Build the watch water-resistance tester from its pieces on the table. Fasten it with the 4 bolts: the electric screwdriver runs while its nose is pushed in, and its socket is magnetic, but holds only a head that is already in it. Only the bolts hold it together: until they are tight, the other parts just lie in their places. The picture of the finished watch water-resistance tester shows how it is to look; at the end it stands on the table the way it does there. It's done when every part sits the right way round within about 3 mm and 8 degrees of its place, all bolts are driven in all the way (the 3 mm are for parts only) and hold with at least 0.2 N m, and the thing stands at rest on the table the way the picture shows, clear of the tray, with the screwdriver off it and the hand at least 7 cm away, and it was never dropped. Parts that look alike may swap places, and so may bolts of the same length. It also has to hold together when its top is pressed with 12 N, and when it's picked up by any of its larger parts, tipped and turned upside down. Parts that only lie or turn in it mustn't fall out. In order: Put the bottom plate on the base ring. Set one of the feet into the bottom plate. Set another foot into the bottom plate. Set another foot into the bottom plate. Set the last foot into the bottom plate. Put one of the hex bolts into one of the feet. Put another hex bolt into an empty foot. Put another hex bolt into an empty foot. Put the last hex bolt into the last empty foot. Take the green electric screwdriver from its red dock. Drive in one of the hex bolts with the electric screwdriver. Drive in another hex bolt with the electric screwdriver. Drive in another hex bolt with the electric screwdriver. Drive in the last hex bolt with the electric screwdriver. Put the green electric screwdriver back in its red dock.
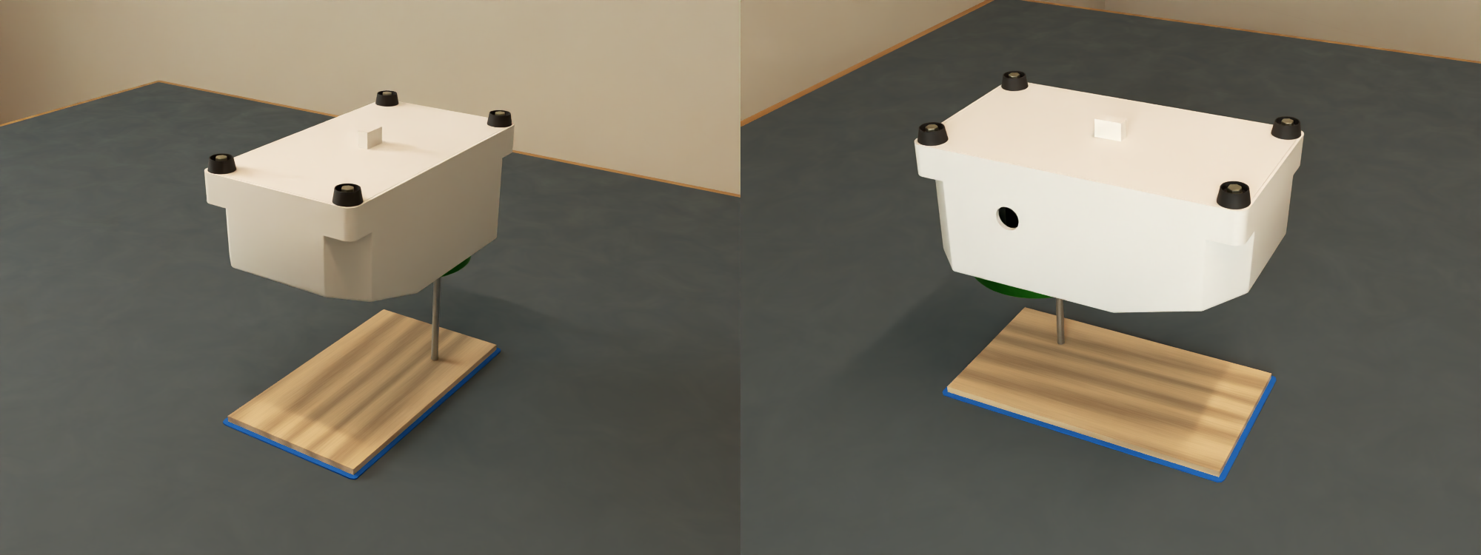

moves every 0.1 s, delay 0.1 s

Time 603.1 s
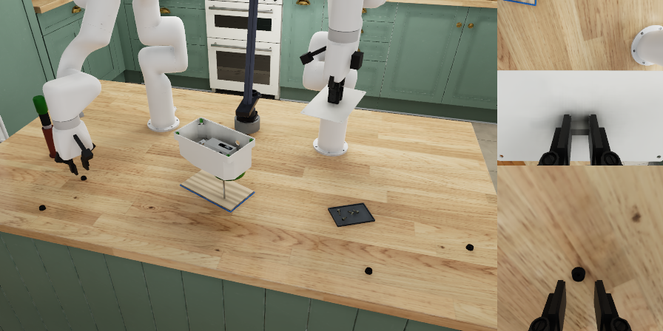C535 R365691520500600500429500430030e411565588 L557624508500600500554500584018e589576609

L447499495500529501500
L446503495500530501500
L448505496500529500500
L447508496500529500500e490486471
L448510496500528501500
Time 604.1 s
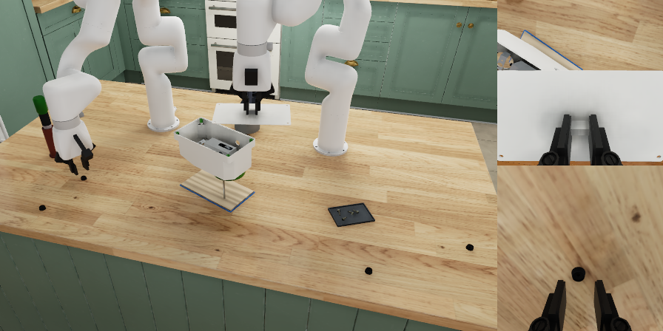C535 R365691520499600500429499430030e411565588 L500631503500600500599500489018e581562576

L449511495500529500500
L451512495500527501500
L455515498500525501500
L468518500500519501500
L486520502499510501500
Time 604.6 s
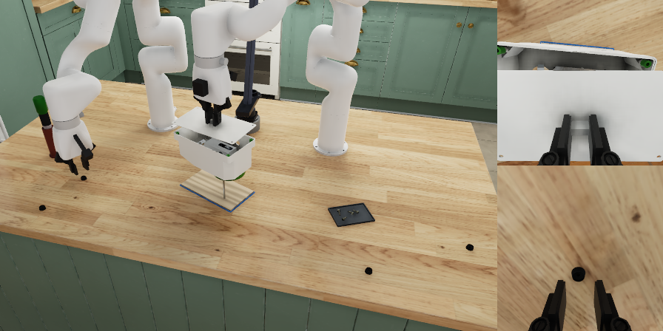C535 R365691520499600500429499430030e411565588 L474639502501600501582500442018e564562559

L498514502499503501500
R500500500 L501506502
hold
hold
hold
hold
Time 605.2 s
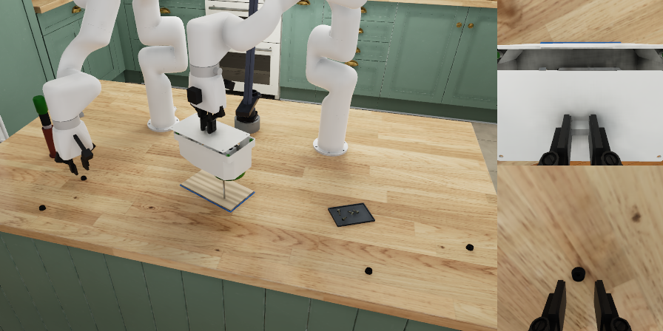C535 R365691520500600500429500430030e411565588 L472644503500600500578500438018e562563558

hold
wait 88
L502502503
L505506506
L506509508
L505508507
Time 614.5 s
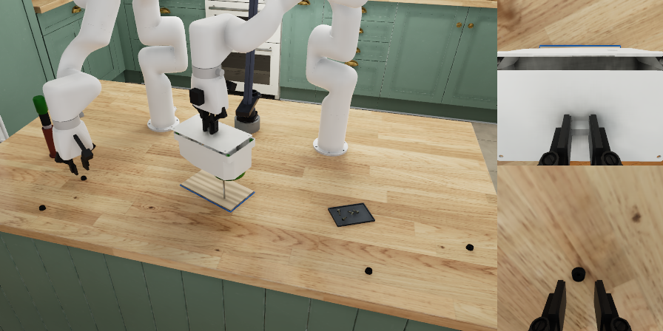C535 R365691520500600500429500430030e411565588 L474646504500600500578500438018e563563559

L504507505
L502505503
L501503501
L501502501
L500501500
